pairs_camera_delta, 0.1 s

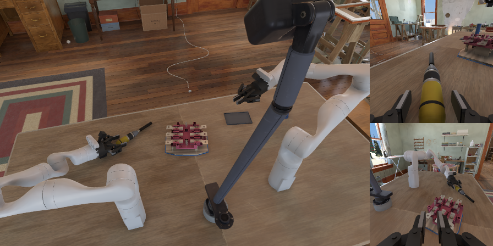R 258 -113 1146, -84 51 -16, -49 -62 62, 18. L -340 94 1260, 69 -28 66, 70 50 -51, 62. Camera 989, -1 -70 -71

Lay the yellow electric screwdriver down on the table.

R: position x=+0 y=+0 z=+0 | L: position x=-19 y=-10 z=-34 rotation rx=+0.4 ry=+0.1 rz=-0.3
